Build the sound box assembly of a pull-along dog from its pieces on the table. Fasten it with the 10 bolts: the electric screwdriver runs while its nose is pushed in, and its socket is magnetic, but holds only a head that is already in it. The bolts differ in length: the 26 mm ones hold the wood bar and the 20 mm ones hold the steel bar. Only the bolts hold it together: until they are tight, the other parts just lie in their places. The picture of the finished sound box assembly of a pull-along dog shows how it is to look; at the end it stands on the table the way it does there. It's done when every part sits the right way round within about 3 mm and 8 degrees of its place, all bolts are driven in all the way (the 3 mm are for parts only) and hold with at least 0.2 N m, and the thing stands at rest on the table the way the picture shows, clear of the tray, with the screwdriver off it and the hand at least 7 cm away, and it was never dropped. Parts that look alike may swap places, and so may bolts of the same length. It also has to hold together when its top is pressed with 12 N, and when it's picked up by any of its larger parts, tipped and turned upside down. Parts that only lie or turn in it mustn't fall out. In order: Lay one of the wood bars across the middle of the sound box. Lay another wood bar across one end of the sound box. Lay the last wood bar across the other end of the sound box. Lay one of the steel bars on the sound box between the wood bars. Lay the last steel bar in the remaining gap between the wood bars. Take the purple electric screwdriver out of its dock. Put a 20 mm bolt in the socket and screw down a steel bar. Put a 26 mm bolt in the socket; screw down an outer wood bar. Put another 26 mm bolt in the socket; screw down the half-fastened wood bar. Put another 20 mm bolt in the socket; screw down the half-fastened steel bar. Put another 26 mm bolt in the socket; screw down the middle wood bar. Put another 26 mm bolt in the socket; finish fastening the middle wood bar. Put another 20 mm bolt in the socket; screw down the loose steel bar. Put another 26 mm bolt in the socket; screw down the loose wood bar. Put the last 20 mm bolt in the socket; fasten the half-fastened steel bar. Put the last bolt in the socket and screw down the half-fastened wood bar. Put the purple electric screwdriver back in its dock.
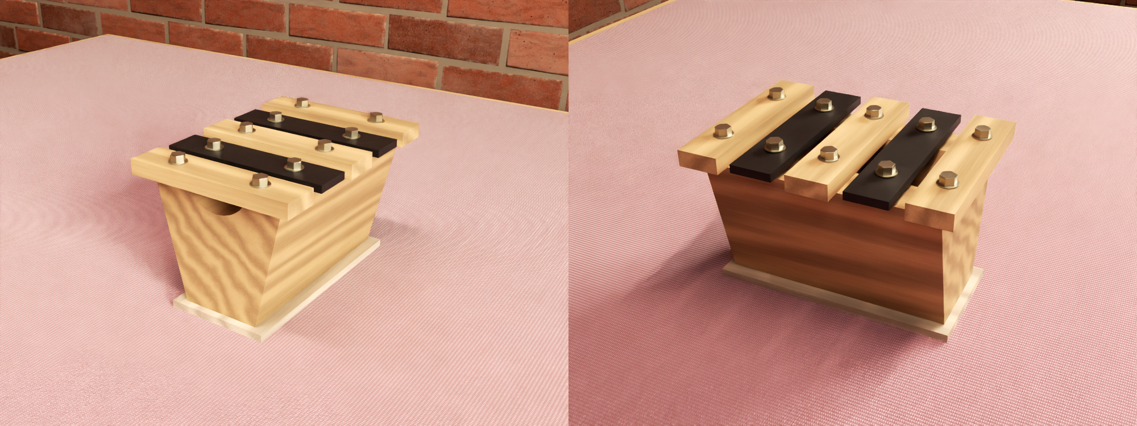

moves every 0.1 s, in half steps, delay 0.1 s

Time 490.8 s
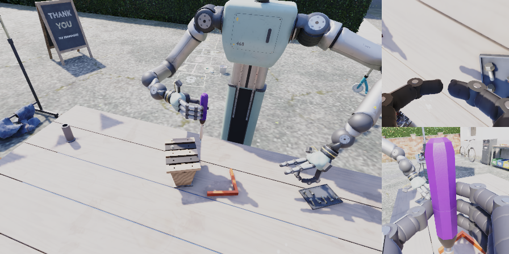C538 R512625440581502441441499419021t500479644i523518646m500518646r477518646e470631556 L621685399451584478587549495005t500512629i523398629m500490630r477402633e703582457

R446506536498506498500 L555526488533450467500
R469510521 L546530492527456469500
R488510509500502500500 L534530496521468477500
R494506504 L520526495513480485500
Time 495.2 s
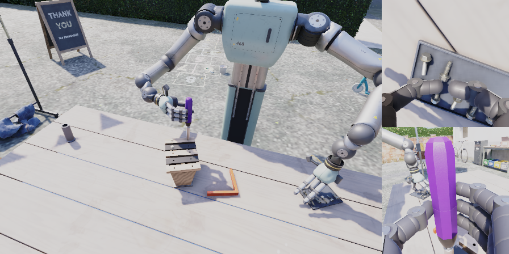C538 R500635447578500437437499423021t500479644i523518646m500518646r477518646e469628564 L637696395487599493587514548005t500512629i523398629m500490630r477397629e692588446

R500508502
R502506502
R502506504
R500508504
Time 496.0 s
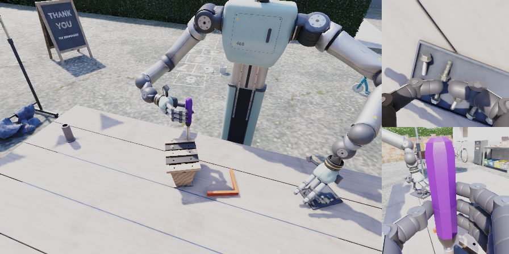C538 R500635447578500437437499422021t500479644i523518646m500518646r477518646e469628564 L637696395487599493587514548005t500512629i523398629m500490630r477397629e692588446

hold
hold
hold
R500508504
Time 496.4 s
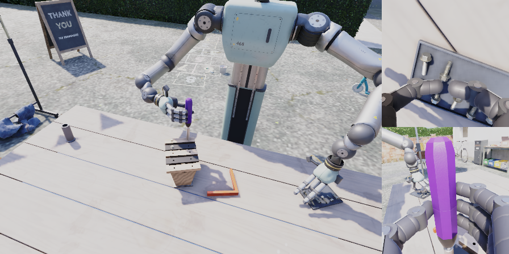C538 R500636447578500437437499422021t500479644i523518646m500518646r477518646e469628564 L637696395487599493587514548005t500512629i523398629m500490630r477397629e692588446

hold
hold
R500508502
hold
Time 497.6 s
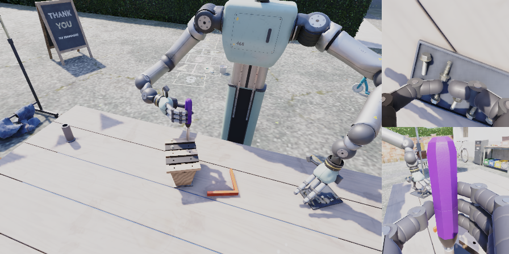C538 R500636447578500437437499422021t500480644i523519646m500518647r477518647e469628564 L637696395487599493587514548005t500512629i523398629m500490630r477397629e692588446

Rt500530485i500482493r500482493
Rm500482493
hold
hold
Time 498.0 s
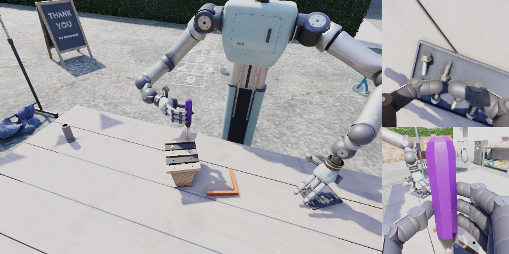C538 R500637447578500437437499422021t500479644i523518646m500518646r477518646e469628564 L637696395487599493587514548005t500512629i523398629m500490630r477397629e692588446

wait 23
R500504502 L498500506500502500500
R500498502 L494504510500506500500
R498490504 L491508512500508498500
R498482504 L492510510500508498500
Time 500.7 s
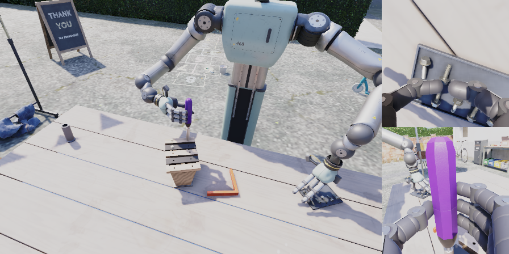C538 R500636447578501437437499422021t500479644i523518646m500518646r477518646e469628564 L636696396487599494588514545005t500512629i523398629m500490630r477397629e692588446

R498472504 L494510506500506500500
R502464504 L498510502
R504474504 L500510502
R502482502 L500510500
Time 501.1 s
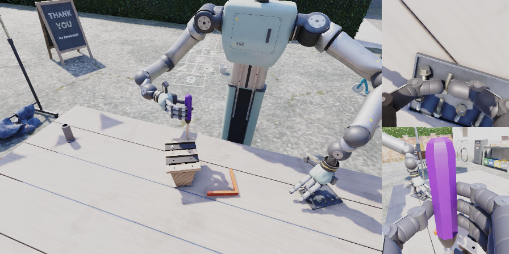C538 R500631447577501437437499423021t500479644i523518646m500518646r477518646e469627565 L635699397488599494590514542005t500512629i523398629m500490630r477397629e690590446

R500490502 L500508500
Rt500530486
R500498502
Lt500498500m500502500
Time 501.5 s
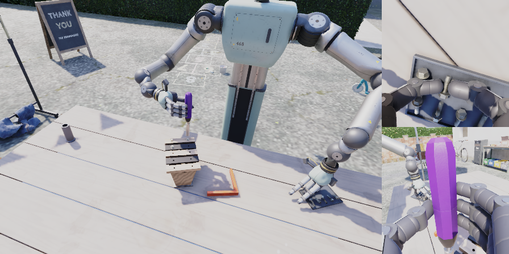C538 R500629447577501437437500423021t500479644i523518646m500518646r477518646e469627565 L635701397487599494590514542005t500512629i523398629m500490630r477397629e690591446

Lt500495500m500505500
hold
Lt500501500m500501500
Lt500494495i500502501m500512492r500502502
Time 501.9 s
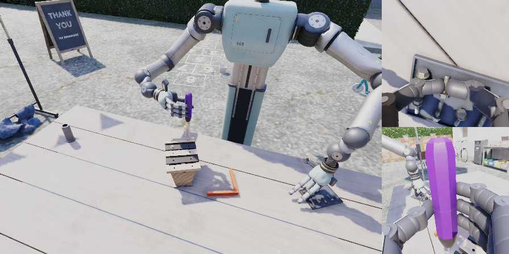C538 R500629447577501437437499423021t500479644i523518646m500518646r477518646e469627565 L635701397487599494590514542000t500510630i523398629m500492631r477397629e690591446

Lt500487490i500504504m500521483r500505504
Lt500485489i500506505m500522483r500506505
Lt500484489i500506505m500523483r500506505
Li500506505m500523483r500506505
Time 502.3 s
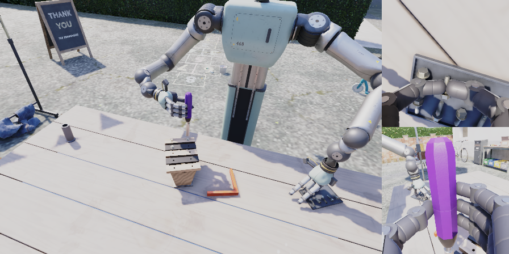C538 R500629447577501437437499423021t500479644i523518646m500518646r477518646e469627565 L635700397487599494590514542000t500510629i523402633m500493630r477402633e690590446

L502496504t500484488i500506505m500524482r500506505
L502492504i500506504m500525481
L502484502t500484488i500503502m500525480
L502476502t500483487i500502501m500526479r500502501
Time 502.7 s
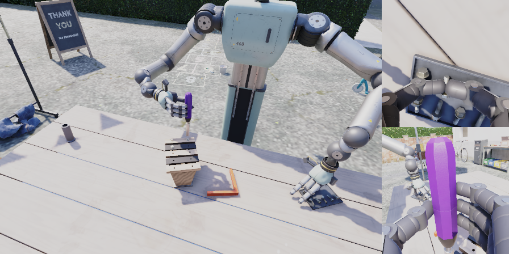C538 R500629447577501437437500423021t500479644i523518646m500518646r477518646e469627565 L635699397488599494590514542000t500509629i523410639m500493630r477408638e690590446

L500470502i500504502m500526478
L500470502t500483486i500505503m500527477r500502501
L500476500i500505503r500505503
L500484502i500505503r500506503
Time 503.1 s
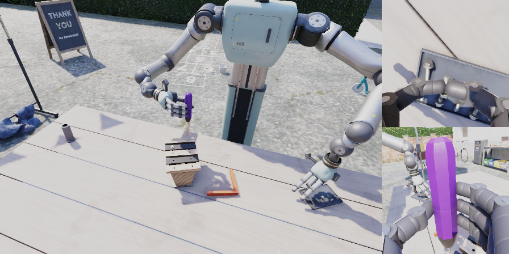C538 R500629447577501437437499423021t500479644i523518646m500518646r477518646e469627565 L635694397487599494590514542000t500509629i523414641m500493630r477411640e692588446

Lr500505503
Lr500504502
L500498500r500504502
Li500501500
Lr500503501
Li500501500r500503501
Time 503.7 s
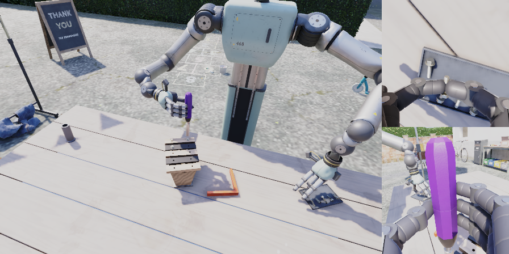C538 R500629447577501437437499423021t500479644i523518646m500518646r477518646e469627565 L635692397488599494590514542000t500509629i523419644m500493630r477420644e692587446

Li500503501
hold
Li500503501r500501500
hold
hold
hold
hold
hold
hold
hold
hold
Rm500481493
hold
hold
hold
hold
hold
hold
hold
hold
hold
hold
hold
hold
hold
hold
hold
hold
hold
hold
hold
hold
hold
Rm500481492
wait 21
R508496498 L496496504498504502500
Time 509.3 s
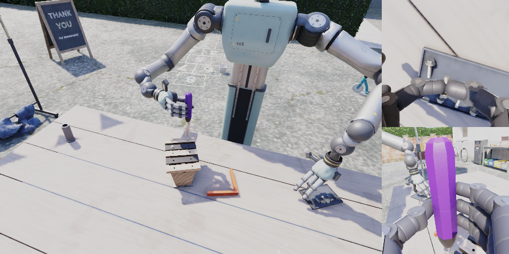C538 R500629447577501437437499423021t500479645i523518646m500518646r477518646e469627565 L635692397487599494590514542000t500509629i523423645m500493630r477423645e692587446

R520494491 L486492505494512508500
R539490482500498500500 L474486505487522515500
R557484469 L460478504481532523500
R572482459500498500500 L452472506477540529500
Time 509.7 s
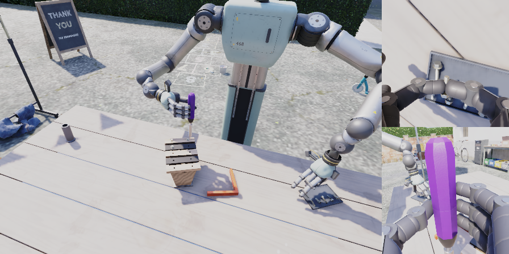C538 R504628445578501437437500422021t500479645i523518646m500518646r477518646e470629563 L631691397481598491592521533000t500509629i523423645m500493630r477423645e695586448

R580482458 L446470510473544531500e527482523
R584482456500498500500 L439470511467544531500
R582484454498496500500 L438472507463542530500
R580484454 L440474509461542528500
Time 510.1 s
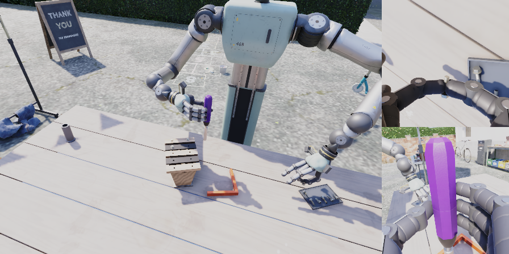C538 R521625435579501439439500421021t500479645i523518646m500518646r477518646e475635553 L619685398456588482590544497000t500509629i523423645m500493630r477423645e701583454

R584486456500498500500 L439470511457540528500
R586484458500498500500r500482492 L439468511455536528500
R586482458500498500500 L441472511453534526500
R586480456500498500500 L439476511451532524500
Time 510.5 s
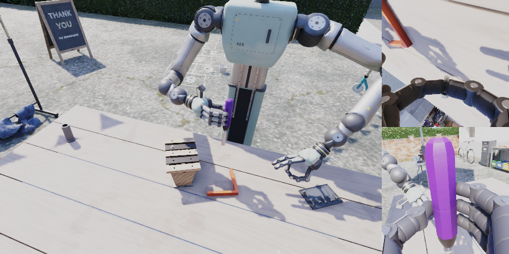C538 R539622425580500441441499420021t500479645i523518646m500518646r477518646e482639540 L605678400433569473573553457000t500509629i523423645m500493630r477423645e703584458

R582480454500498500500m500482493r500482493 L438478509449528524500
R582482452500498500500 L436478509447524524500
R578486453500498500500 L436478509445520524500
R570490461500498500500 L438476509443518523500
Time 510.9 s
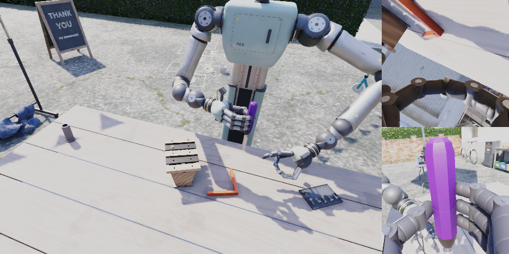C538 R558619414582501442442499418021t500479645i523518646m500517646r477517646e491641525 L591673401416545468551541425000t500509629i523423645m500493630r477423645e700591458

R555496472500498500500 L439474511443514521500
R539502484 L443474512449510520500e460548490
R522506493 L450478510455508516500
R508510496r500483493 L460484508465504512500
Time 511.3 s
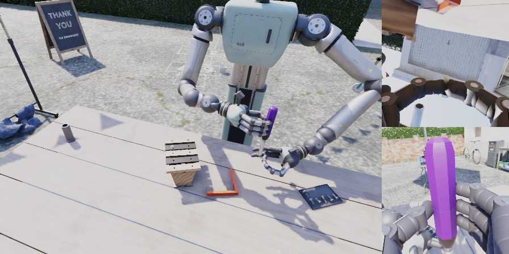C538 R571618406583501444444500417021t500479645i523518646m500517646r477517646e499641517 L579667403408517465537514408000t500509629i523423645m500493630r477423645e693602456

L478490507480502507500
R498500500 L492494504490500504500
hold
L498498502
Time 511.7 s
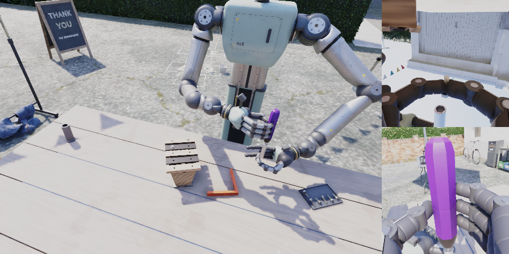C538 R572620405583501444444500417021t500479645i523518646m500517646r477517646e500641516 L573665404406504466534499406000t500509629i523423645m500493630r477423645e689607456

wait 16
Rt500531485
hold
hold
hold
hold
hold
hold
hold
hold
hold
hold
hold
Rr500483494
hold
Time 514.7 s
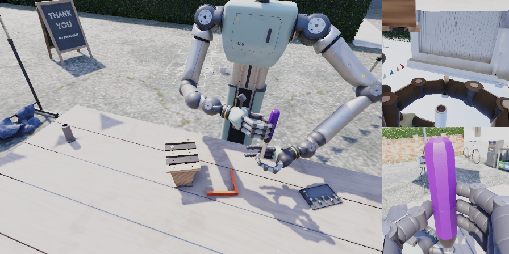C538 R572620405582501443443500418021t500479645i523518646m500517646r477517646e500641516 L573665404406504465534499406000t500509629i523423645m500493630r477423645e689607456

hold
Rr500483493
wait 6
R498498504500498500500
R498504500500494500500
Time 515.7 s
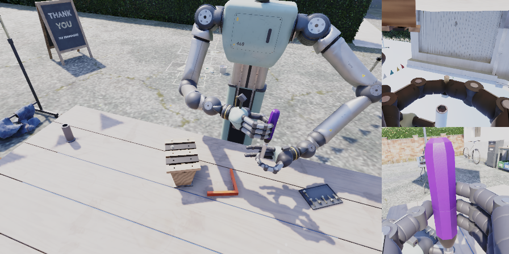C538 R572620405582501443443500417021t500479645i523518646m500517646r477517646e500641516 L573665404406504465534499406000t500509629i523423645m500493630r477423645e689607456

R496508496498490500500
R494510496498488500500
R494510498500488498500
R496508500500488498500
